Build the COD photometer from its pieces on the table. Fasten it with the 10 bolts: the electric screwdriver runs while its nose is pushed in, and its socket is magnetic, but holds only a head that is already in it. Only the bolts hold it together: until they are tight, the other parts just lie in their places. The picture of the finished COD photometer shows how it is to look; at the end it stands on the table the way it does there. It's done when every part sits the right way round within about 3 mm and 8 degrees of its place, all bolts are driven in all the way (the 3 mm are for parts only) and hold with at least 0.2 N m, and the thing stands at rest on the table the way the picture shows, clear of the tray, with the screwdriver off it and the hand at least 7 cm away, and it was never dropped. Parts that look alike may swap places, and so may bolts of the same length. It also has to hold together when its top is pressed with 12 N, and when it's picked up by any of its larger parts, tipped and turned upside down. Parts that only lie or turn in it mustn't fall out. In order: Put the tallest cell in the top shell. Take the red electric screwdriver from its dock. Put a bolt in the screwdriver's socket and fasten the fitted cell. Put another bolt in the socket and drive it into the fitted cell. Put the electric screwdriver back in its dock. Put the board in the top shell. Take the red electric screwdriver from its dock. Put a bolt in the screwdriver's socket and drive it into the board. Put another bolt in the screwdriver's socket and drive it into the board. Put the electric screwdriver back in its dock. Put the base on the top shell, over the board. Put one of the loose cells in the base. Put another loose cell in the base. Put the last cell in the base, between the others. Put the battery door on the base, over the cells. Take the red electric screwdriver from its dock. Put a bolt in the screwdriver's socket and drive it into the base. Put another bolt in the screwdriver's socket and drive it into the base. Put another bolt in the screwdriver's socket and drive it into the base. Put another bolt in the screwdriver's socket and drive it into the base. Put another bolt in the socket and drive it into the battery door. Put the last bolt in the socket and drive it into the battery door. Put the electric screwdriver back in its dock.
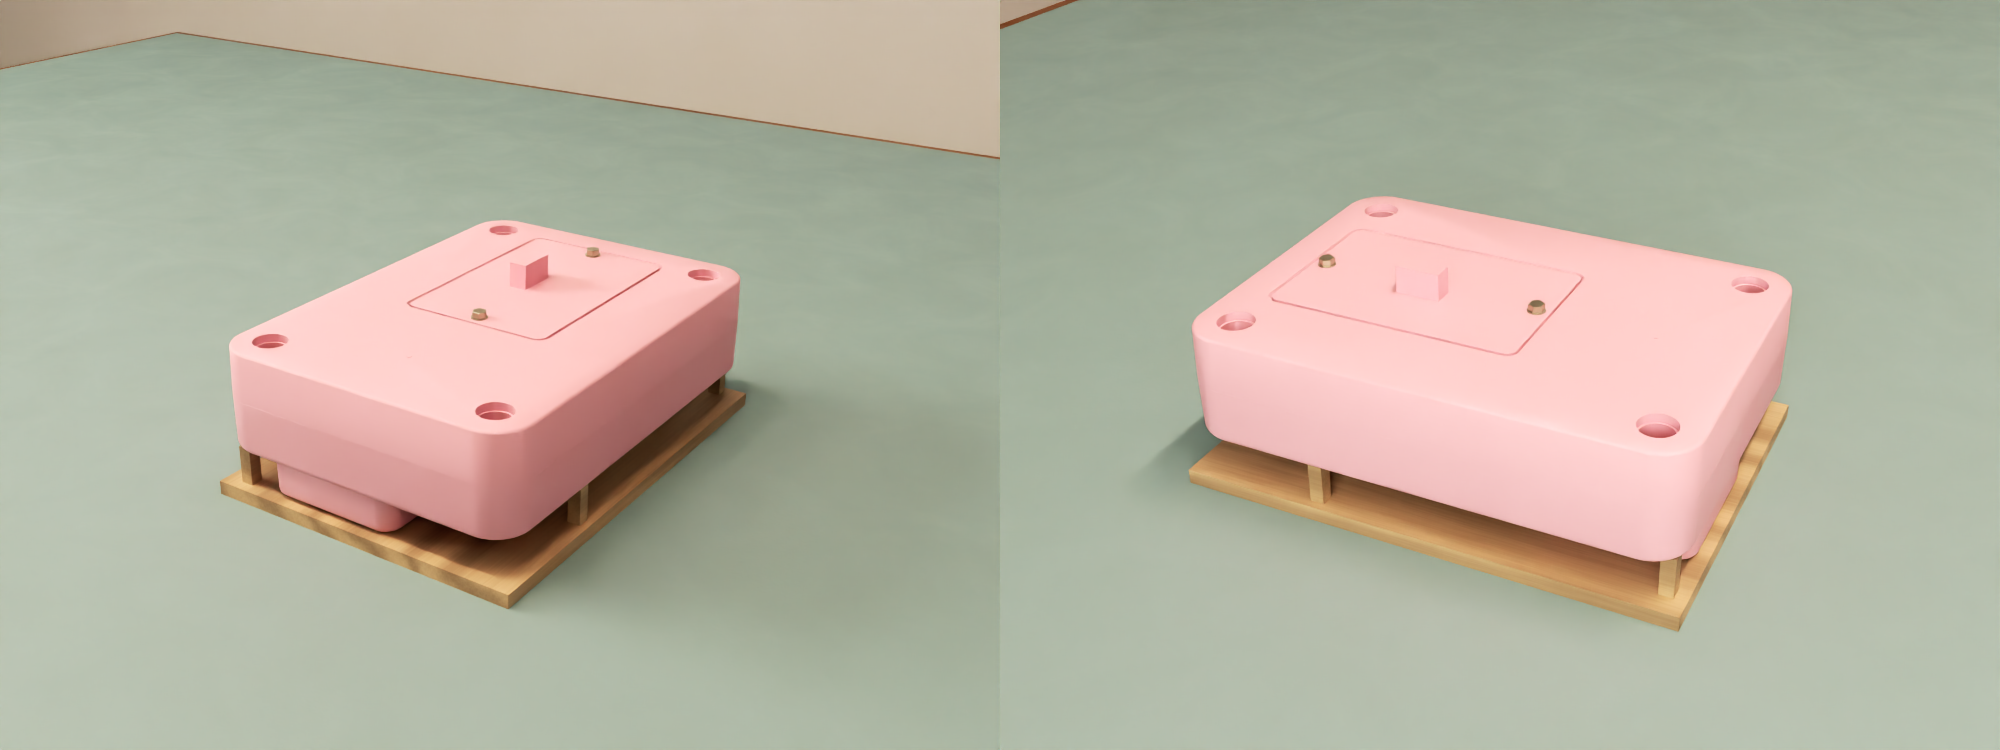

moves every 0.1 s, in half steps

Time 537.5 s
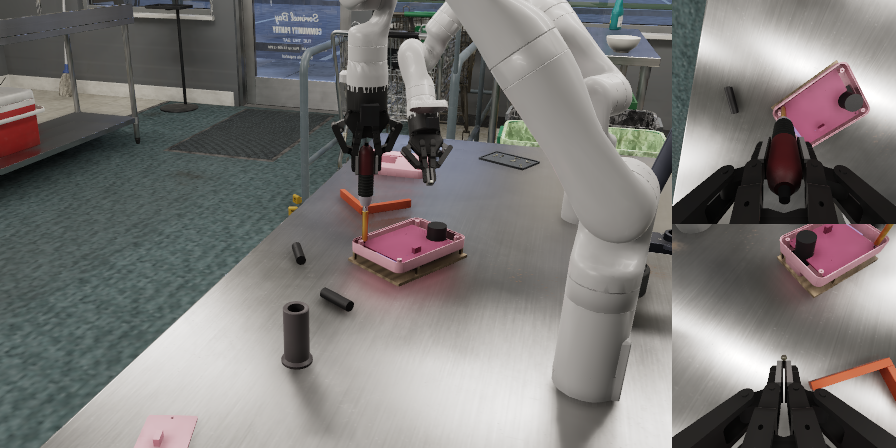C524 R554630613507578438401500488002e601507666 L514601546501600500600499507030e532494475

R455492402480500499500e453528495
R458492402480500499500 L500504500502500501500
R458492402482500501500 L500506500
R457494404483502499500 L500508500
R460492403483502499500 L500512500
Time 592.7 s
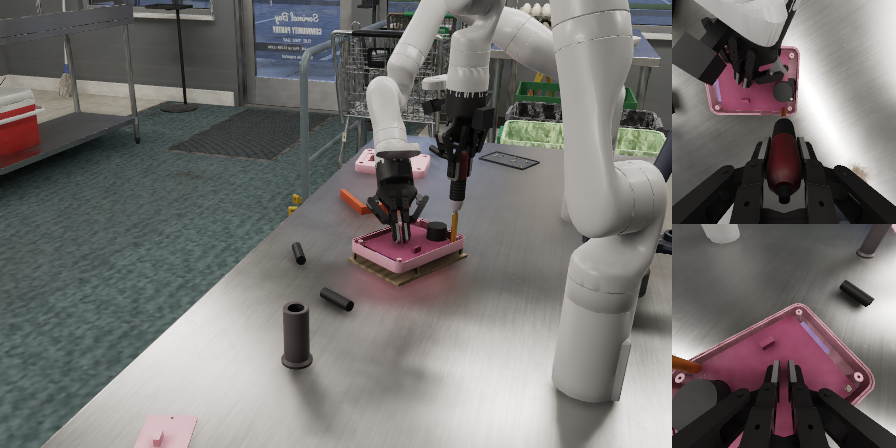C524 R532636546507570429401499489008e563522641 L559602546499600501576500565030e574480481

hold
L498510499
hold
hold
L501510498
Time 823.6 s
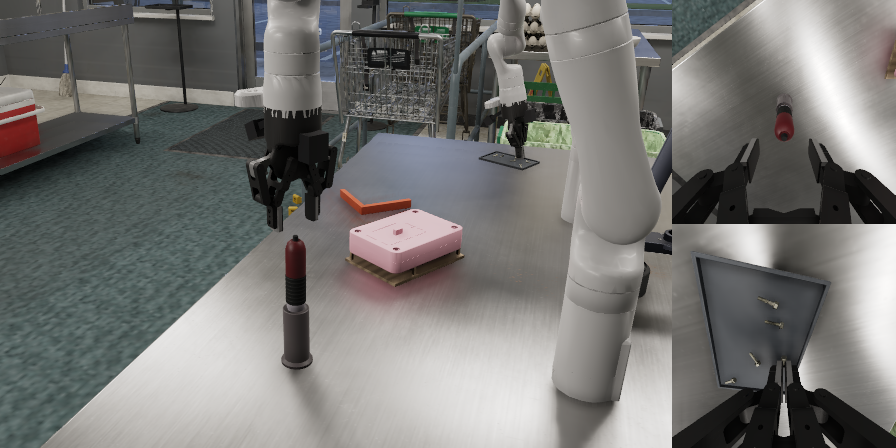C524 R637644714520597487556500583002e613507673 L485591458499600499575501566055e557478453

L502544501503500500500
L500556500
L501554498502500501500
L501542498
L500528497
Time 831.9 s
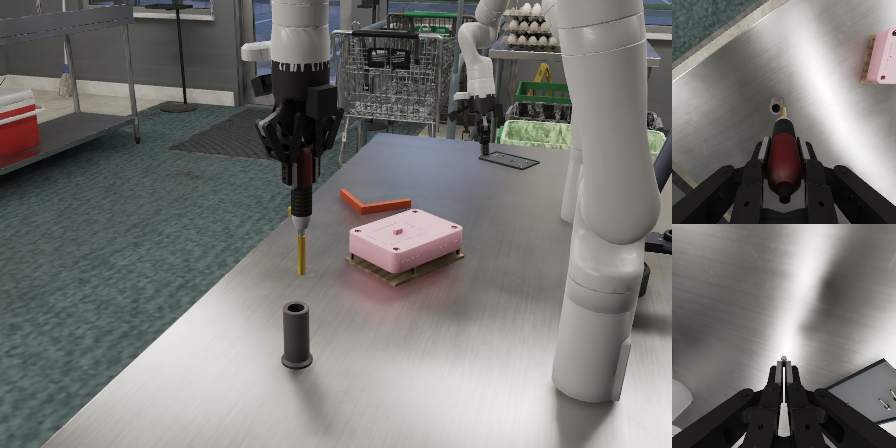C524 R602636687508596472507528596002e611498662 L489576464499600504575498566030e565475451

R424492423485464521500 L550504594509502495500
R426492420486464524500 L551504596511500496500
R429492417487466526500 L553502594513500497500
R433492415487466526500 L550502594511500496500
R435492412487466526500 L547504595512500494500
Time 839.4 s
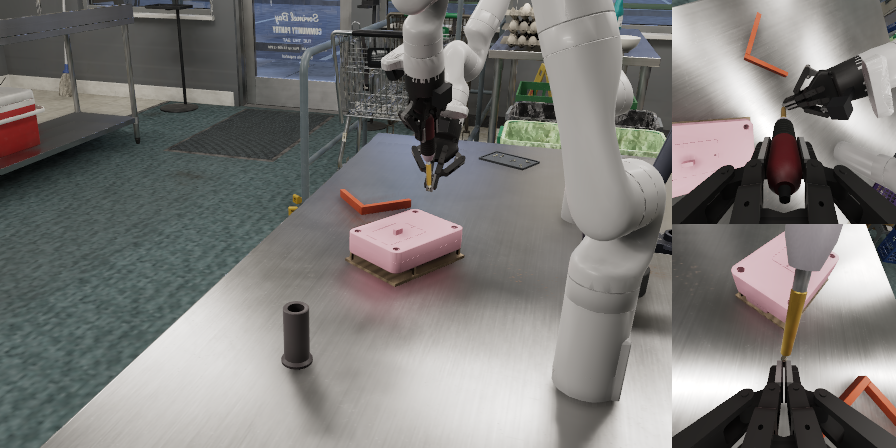C524 R553627595473575440404485524002e614503670 L546590574514589544572461557030e563481476

R498492496505490519500
R497494497504494514500
R497494497
R497494497
hold
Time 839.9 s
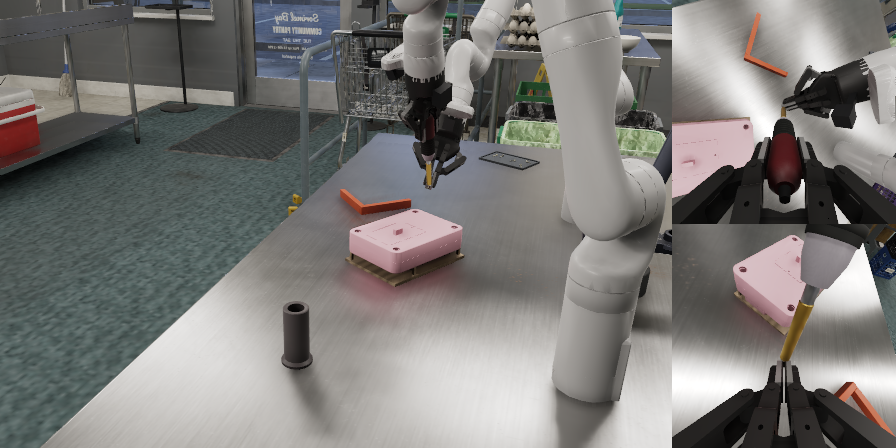C524 R552625595469574441405476520002e617504672 L546590574514589544572461557030e563481476

R496496499 L500500500498484493500e518498509
R497498500500500497500 L500502500494458479500e541498523
R497498500498500496500 L500502500490438471500e553498530
R498498499498502496500 L503502500487434469500e552500531
R500498500497502497500 L504502501488436470500e547504531
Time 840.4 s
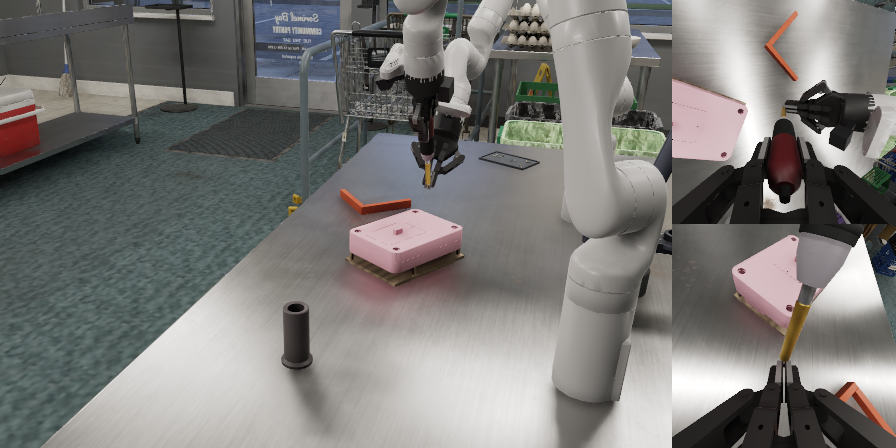C524 R551625595470575441405479521002e616503671 L546590574514589544538454580030e572480481

R500498500497502497500 L504502501494470485500
R500500500498502496500 L504502501502520510500e488500496
R501498498498502496500 L503502500507556526500e459500480
R500498500498504493500 L500502500510566529500e448500476
R501498498498504493500 L500502500510566529500e446504474
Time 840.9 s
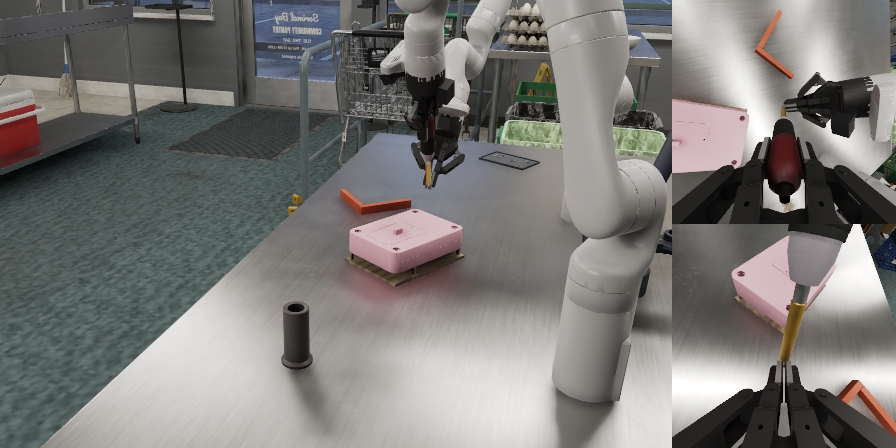C524 R552625595472575440404484524002e615503670 L546590574513589544560458568030e570480479

R500498500498504493500e488488483 L500504500512568530500e445506476
R501498498495506491500 L500502500510570532500e440508475
R501498498496506489500 L500502500512572533500e436512474
R503498500496506489500 L500502500512572533500e433516474
R502498501496504492500 L500500500510570532500e429520473
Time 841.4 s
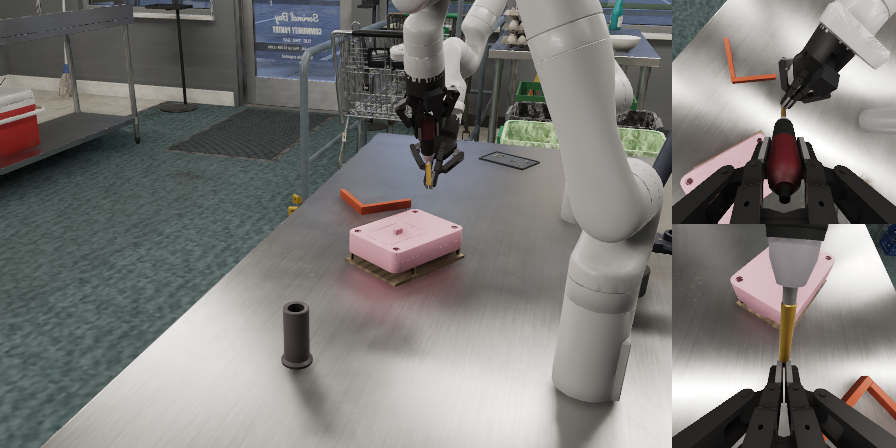C524 R552625595476575439405493529001e612500666 L546590574514589544597479512030e555482472

R501498498496504492500 L499500502510566529500e426524477
R501498498498504493500
R501498498497502495500 L500500500503504500500
L502500501498482490500
L502500501496476489500
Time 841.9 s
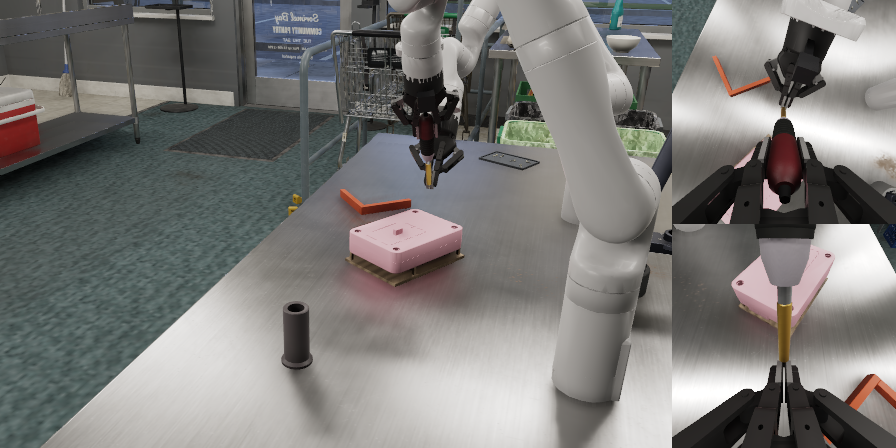C524 R552625594478575438405498531001e610500664 L546590574515589543599485497030e547485469

L502500501496482492500
L502500501
R500498500500502500500
L502500501501498498500
hold
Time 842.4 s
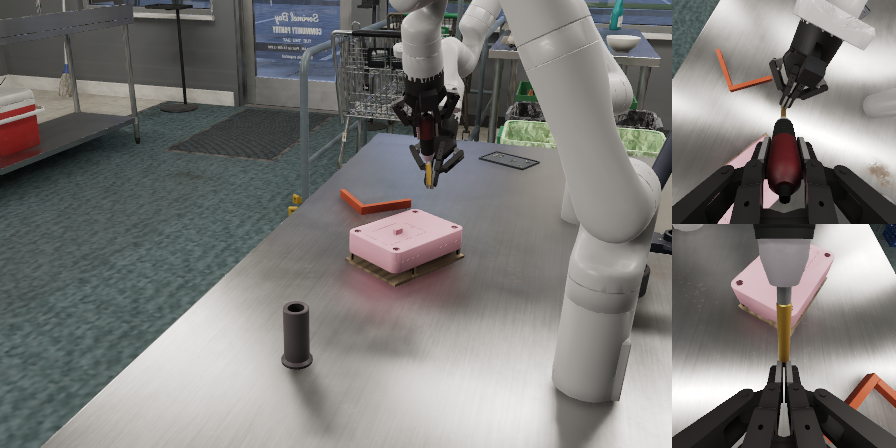C524 R552625594478575438405498531002e611500664 L546590573515589544598482503030e548484470

hold
hold
hold
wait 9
R501500498500500500514
R501500498500500500504
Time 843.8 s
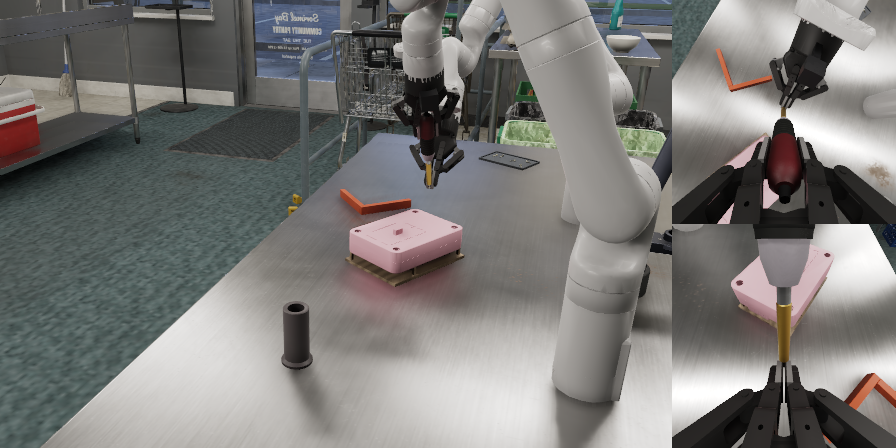C524 R552625594478575438405498531002e611500664 L546590573515589544598482503030e548484470

L499500502
R499500502
hold
hold
hold
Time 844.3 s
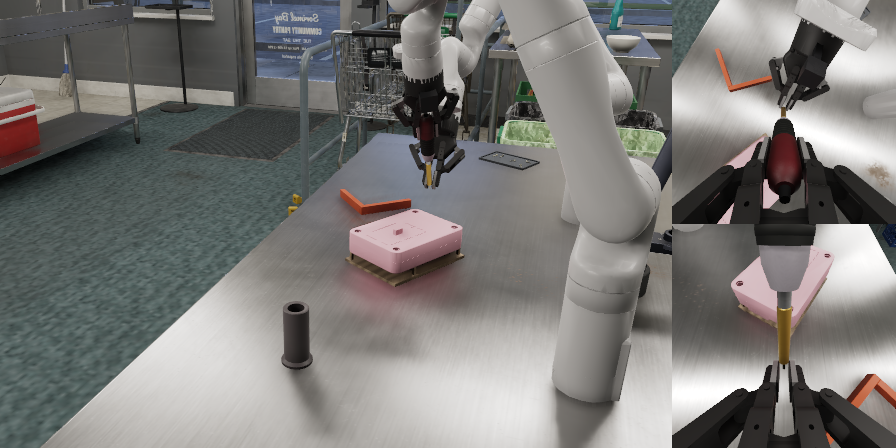C524 R552625594478575438405498531010e611500664 L546590574515589544598482503030e547484470

hold
L500498500
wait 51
R502498501 L498496499
R504488511 L498486493
R508478522 L493476487
R509474533499506494500 L482474478496500502500
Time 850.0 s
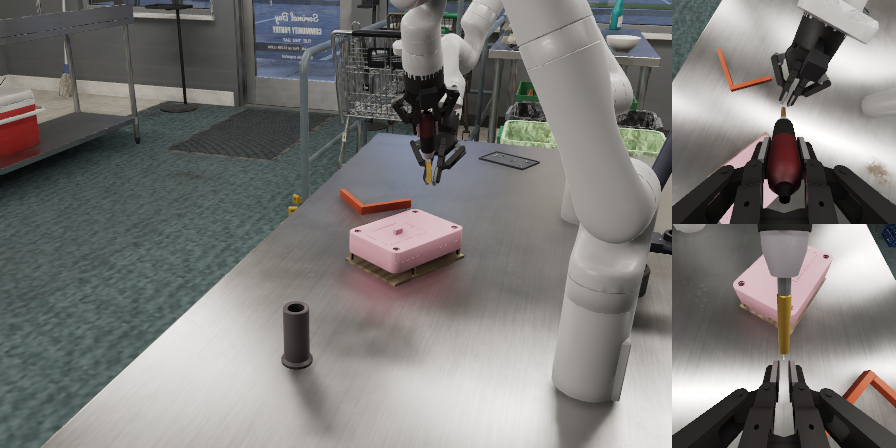C524 R553622596478575438405498532010e614497663 L545588572515589544598482503030e549483468

R513480538499512489500 L467480468489500504500
R513492551499524479500 L447490454482500506500
R516504559498534470500 L431498442475500508500
R517508568499542466500 L421504436471500510500
R519510569499544463500 L419504435470500512500
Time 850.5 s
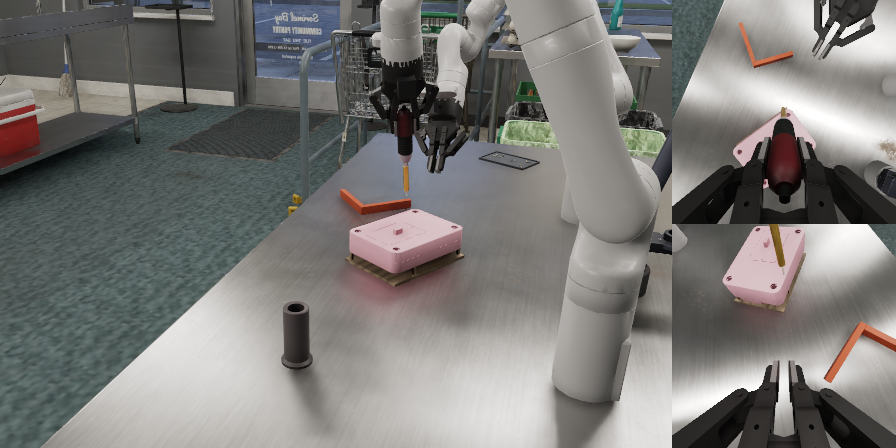C524 R557621610479579443417517554010e618491656 L531585560509596528599489506030e549483468

R519510569499544463500 L419502432468500510500
R519510569499546466500 L419500432468500510500
R520508568501546467500 L428502442474500510500
R520508568501546467500 L443508456481500508500
R521510566501546467500 L468516476488500506500
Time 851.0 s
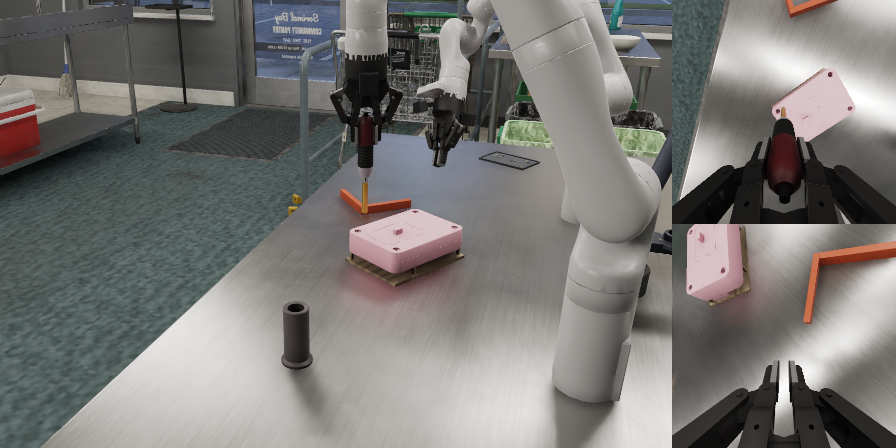C524 R563623629481585450455538581010e617489651 L512586544501600505600499507030e545486472

R523510567502548468500 L489524491
R524510566501548470500 L503516500
R524508569503550471500
R526510567503550471500
R527508565503550471500
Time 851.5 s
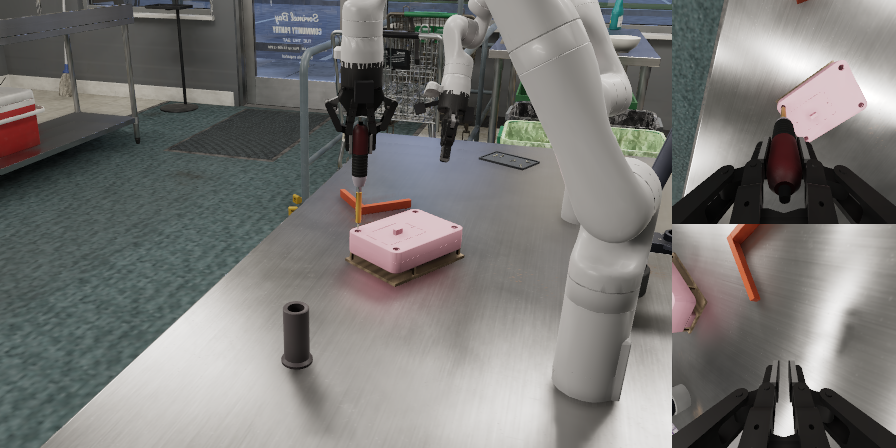C524 R569625646484590458506543590010e614488649 L511589543500600502600500507030e544487474

R530510565503550474500
R531508564504550475500
R532508565504550475500
R531508564503550477500
R532510565503552477500
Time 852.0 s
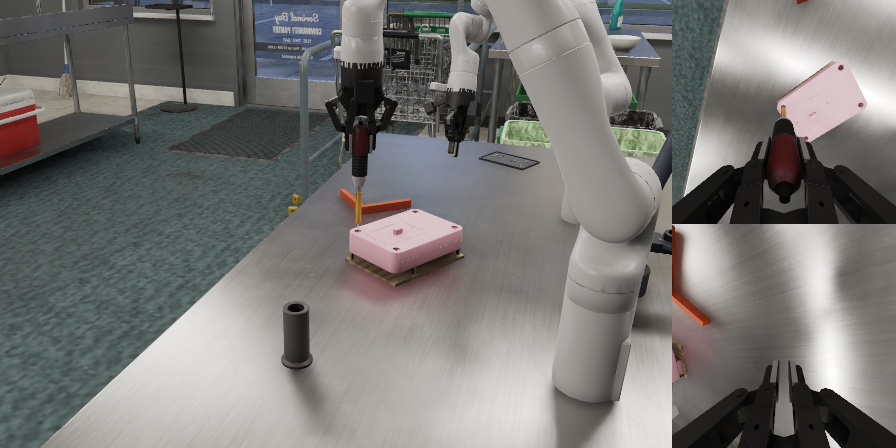C524 R578627663487594467554534577010e612489649 L511589543500600502600500507030e544487474

R534510563505552478500
R535510562505552478500
R536510560506554479500
R536510560507554482500
R536508560507554482500
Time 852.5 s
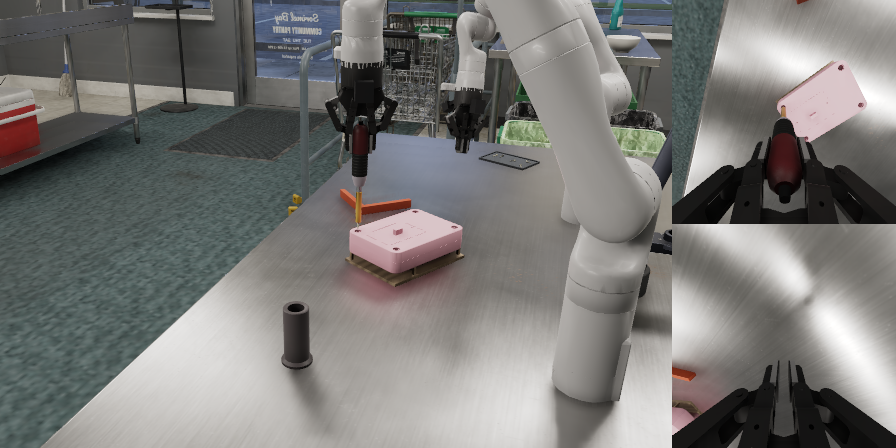C524 R587630680491597476589519541010e608492651 L511589543500600502600500507030e544487474

R540508558507554482500
R540508558507554485500
R542508560507554485500
R543508558507554485500
R544508556507554488500
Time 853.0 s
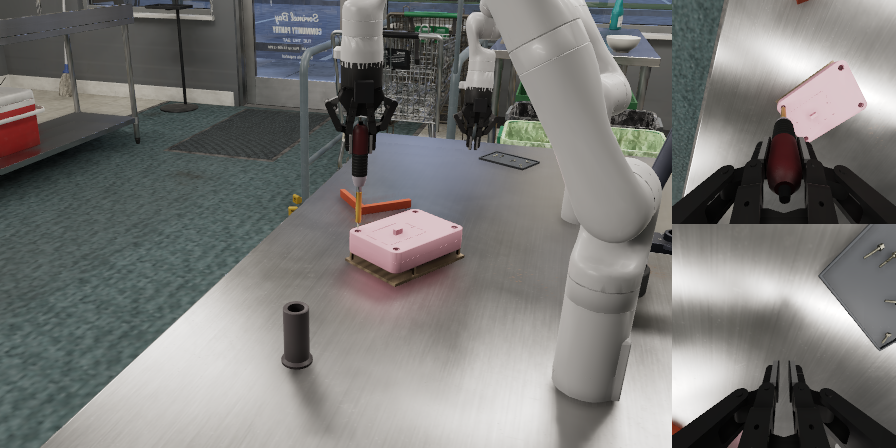C524 R598632695495599485600504493010e604495654 L511589543500600502600500507030e544487474

R546508558509554489500
R547510556509556489500
R546508555509556489500
R547506556509556492500
R547508553509554492500
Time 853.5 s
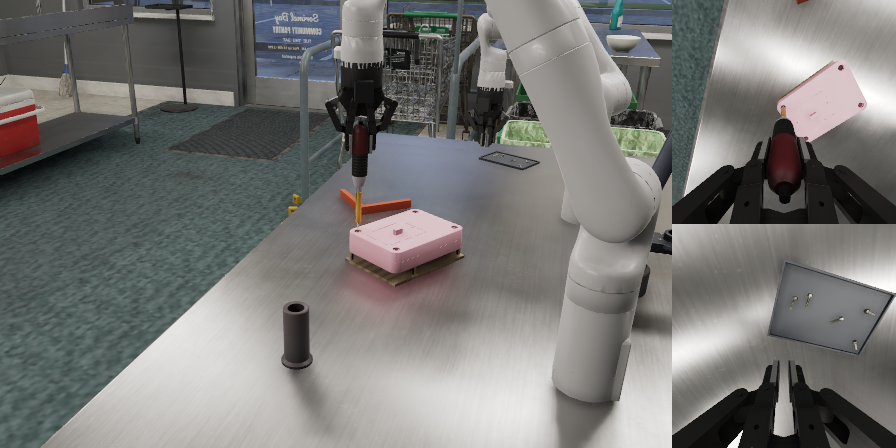C524 R610634709498600494584498445010e602500659 L511589543500600502600500507030e544487474

R544508551511548493500
R534508543508542496500
R527506530505532497500e489516514
R516504518504520498500
R505502509
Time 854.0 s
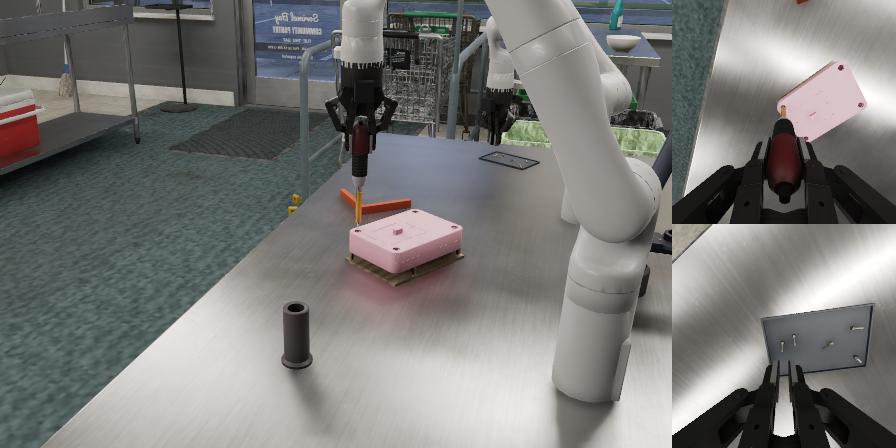C524 R618636719501600499561499421010e599504663 L511589543500600502600500507030e544487474

hold
hold
hold
hold
hold
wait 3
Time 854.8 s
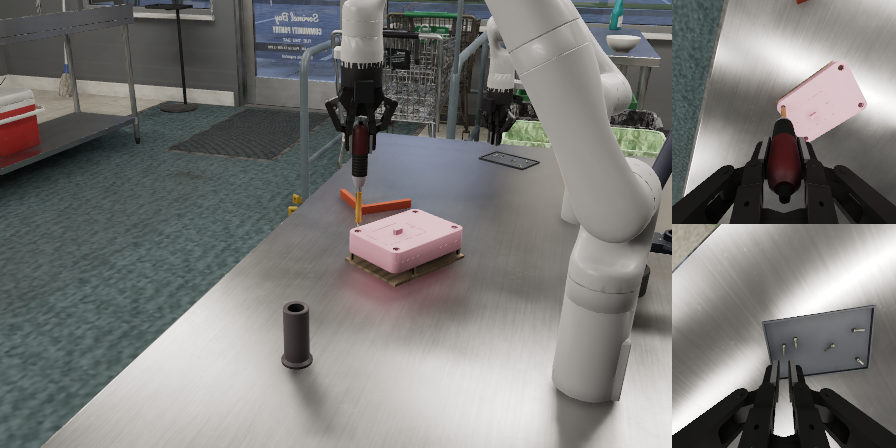C524 R618636720501600500560500420010e599504663 L511589543500600502600500507030e544487474

hold
hold
hold
hold
hold
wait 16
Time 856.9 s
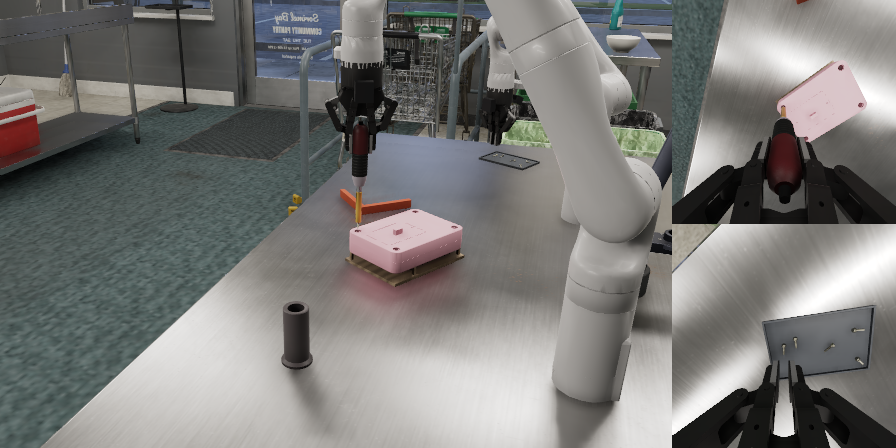C524 R618636720501600500560500420010e599504663 L511589543500600502600500507030e544487474

hold
hold
hold
hold
hold
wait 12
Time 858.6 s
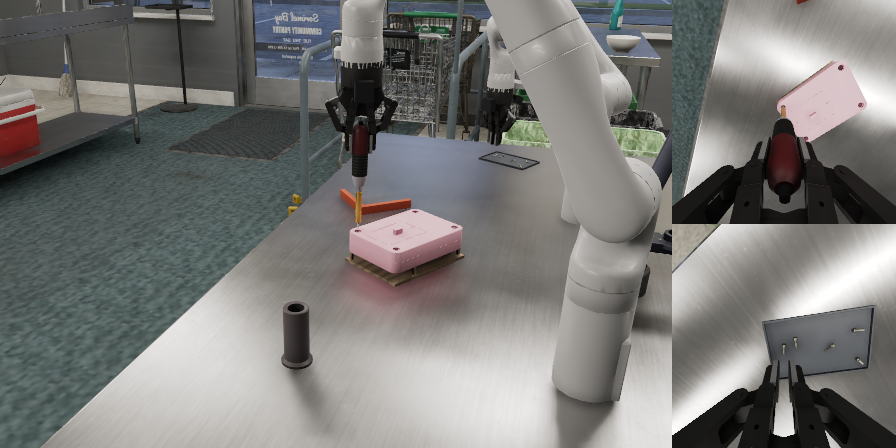C524 R618636720501600500560500420010e599504663 L511589543500600502600500507030e544487474

hold
hold
hold
hold
hold
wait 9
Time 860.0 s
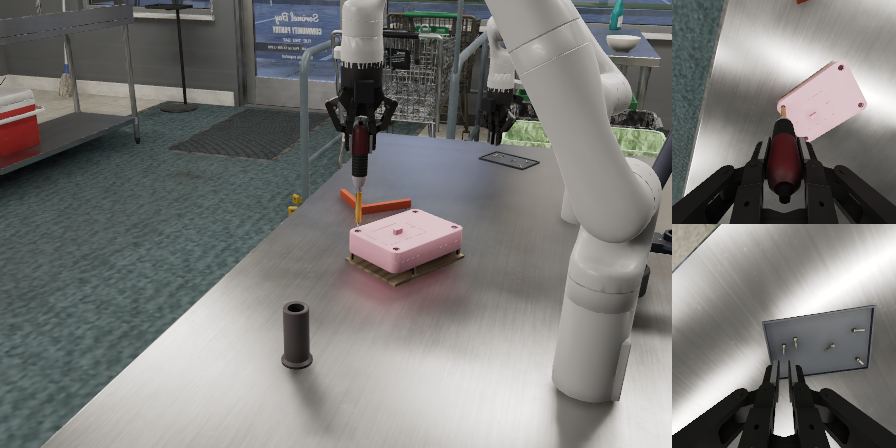C524 R618636720501600500560500420010e599504663 L511589543500600502600500507030e544487474

hold
hold
hold
hold
hold
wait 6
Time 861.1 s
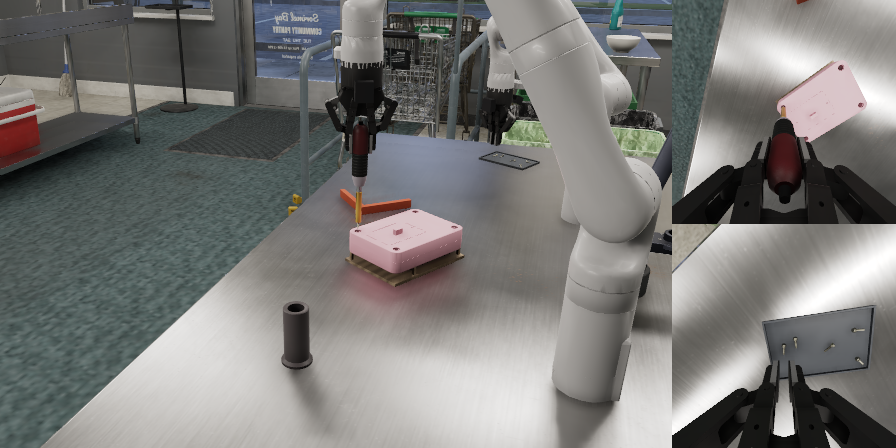C524 R618636720501600500560500420010e599504663 L511589543500600502600500507030e544487474

hold
hold
hold
hold
hold
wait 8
